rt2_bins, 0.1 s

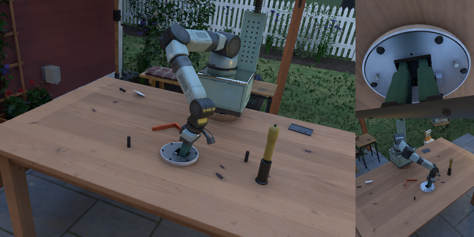R 500 -21 25, -4 -25 -97, 99 -15 0, 15. Camera 1514 309 696, -84 -31 -44, -38 92 8

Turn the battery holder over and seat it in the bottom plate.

0 128 128 126 128 128 128 229
